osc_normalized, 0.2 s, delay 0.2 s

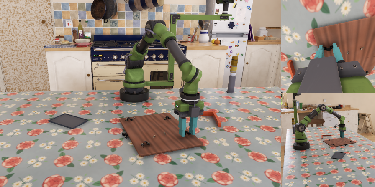R 502 166 32, 0 0 -100, 22 -98 0, 32. Camera 1259 -83 433, -95 9 -31, 9 100 1

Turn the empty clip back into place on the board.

[-0.016, -0.001, -0.020, 0.000, 0.000, 0.000, 0.53]
